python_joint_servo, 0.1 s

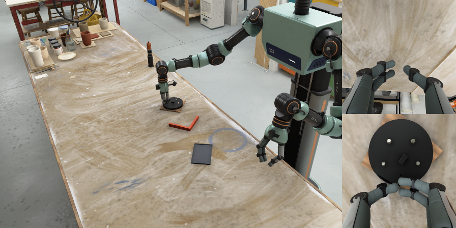R joints 31 30 51 26 -86 -100, 536 -509 34, 0 0 -100, 14 99 0, 0, tips 0 -9 129, 12 7 130, -12 6 130. L joints 11 31 120 26 -107 -67, 500 359 226, 36 10 -93, -18 98 4, 17, tips 0 18 146, 12 -16 146, -12 -16 146. Torso joints 752. Base. Camera 1208 1043 1108, -34 -75 -57, -89 45 -6
right.servo_j([0.545, 0.523, 0.884, 0.446, -1.496, -1.750])
right.gripper.move(0.000)
right.move_thumb(0.000, -0.009, 0.129)
right.move_index(0.012, 0.007, 0.130)
right.move_middle(-0.012, 0.006, 0.130)
left.servo_j([0.198, 0.541, 2.091, 0.454, -1.872, -1.175])
left.gripper.move(0.017)
left.move_thumb(0.000, 0.018, 0.146)
left.move_index(0.012, -0.016, 0.146)
left.move_middle(-0.012, -0.016, 0.146)
torso.move(0.752)
base.move(0.000, 0.000, 0.000)

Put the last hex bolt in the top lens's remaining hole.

right.servo_j([0.502, 0.531, 0.929, 0.464, -1.497, -1.736])
right.move_index(0.012, 0.006, 0.130)
left.move_index(0.012, -0.015, 0.146)
